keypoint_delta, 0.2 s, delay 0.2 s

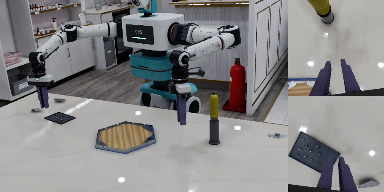R -572 645 1765, 0 100 0, -95 0 32, 14. L 112 593 1338, 0 100 0, 18 0 -98, 26. Base. Camera 721, -2 34 94, 100 7 0

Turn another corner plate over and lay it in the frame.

R448499570579500481424501522 L500500500 B500500500
